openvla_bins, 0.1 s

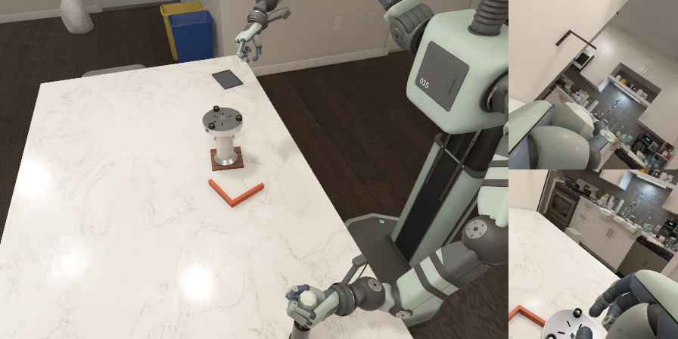R -10 -324 1060, 12 94 31, -80 28 -53, 6, tips 15 26 90, 15 53 92, 5 36 62, -8 34 55. L 55 244 685, -92 -36 12, 31 -52 79, 0, tips 31 -53 87, 17 -31 65, 5 -27 62, -7 -23 59. Base. Camera 1613, -1 -71 -70

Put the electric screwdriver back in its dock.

128 128 128 128 128 128 18 128 128 128 128 128 128 128 128 128 128 128 128 128 129 129 128 128 128 0 128 128 128 128 128 128 128 128 128 128 128 128 128 128 128
